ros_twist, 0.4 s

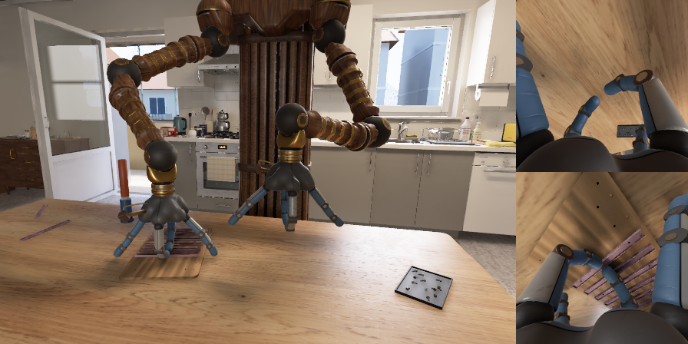R 678 -172 13, -1 0 -100, -96 -26 1, 6, tips 0 -13 163, 135 0 167, 0 13 163, -131 0 168. L 628 159 110, 0 0 -100, -97 -26 0, 19, tips 0 19 163, 146 0 157, 0 -19 163, -140 0 163. Base. Camera 1362 241 408, -96 -21 -20, -22 98 1

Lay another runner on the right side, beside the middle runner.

right_twist: {linear: {x: 0.001, y: 0.001, z: -0.005}, angular: {x: 0.00, y: 0.00, z: 0.00}}
right_gripper: {position: 0.000}
right_thumb: {thumb_x: 0.000, thumb_y: 0.000, thumb_z: 0.000}
right_index: {index_x: 0.000, index_y: 0.000, index_z: 0.000}
right_middle: {middle_x: 0.000, middle_y: 0.000, middle_z: 0.000}
right_ring: {ring_x: 0.000, ring_y: 0.000, ring_z: 0.000}
left_twist: {linear: {x: 0.000, y: 0.000, z: 0.000}, angular: {x: 0.00, y: 0.00, z: 0.00}}
left_gripper: {position: 0.019}
left_thumb: {thumb_x: 0.000, thumb_y: 0.000, thumb_z: 0.000}
left_index: {index_x: 0.000, index_y: 0.000, index_z: 0.000}
left_middle: {middle_x: 0.000, middle_y: 0.000, middle_z: 0.000}
left_ring: {ring_x: 0.000, ring_y: 0.000, ring_z: 0.000}
cmd_vel: {linear: {x: 0.000, y: 0.000}, angular: {z: 0.000}}
